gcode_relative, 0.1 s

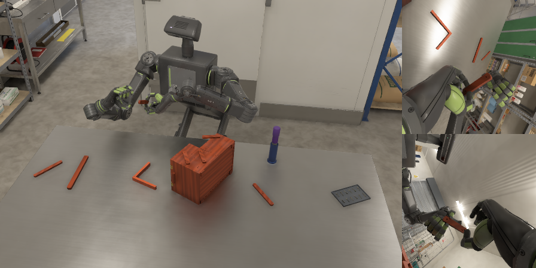R 491 -57 1109, 0 100 -1, -50 1 87, 19, tips 17 23 106, 17 70 107, 6 43 74, -10 41 66, -22 40 59. L 453 -19 1086, -4 -100 -1, -49 1 87, 5, tips 17 -33 106, 18 -61 107, 7 -45 63, -10 -42 56, -22 -42 51. Base. Camera 1808 843 2090, -74 -31 -60, -40 92 1

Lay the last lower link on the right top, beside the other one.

T1 G91 G1 X-0.3 Y-0.4 Z0.0 A0.0 B0.0 C0.0 S18.3
T2 G91 G1 X0.0 Y0.0 Z0.0 A0.0 B0.0 C0.0 S0.0
